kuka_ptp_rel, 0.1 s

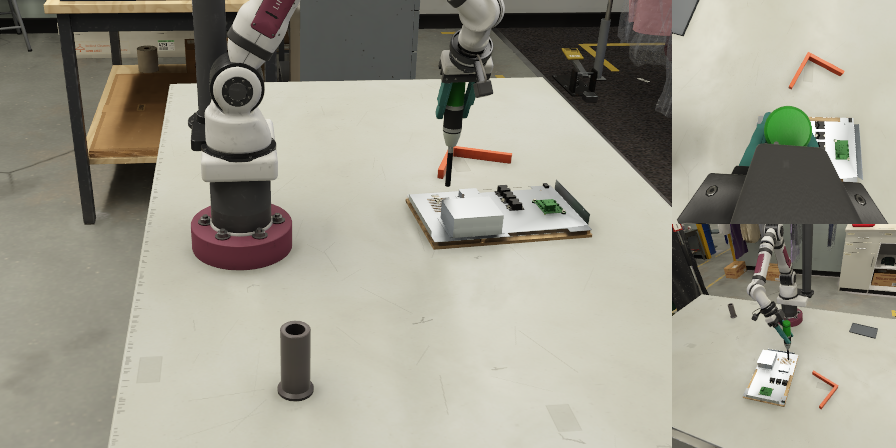R joints -1 23 107 19 66 -131, 380 127 947, -1 50 -86, 100 2 0, 33. Camera 1 -1324 1496, 11 88 -47, 99 -11 2

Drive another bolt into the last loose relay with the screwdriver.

PTP_REL {A1 -0.12, A2 -0.28, A3 1.08, A4 0.63, A5 -1.13, A6 0.06}
GRIP(23.7)
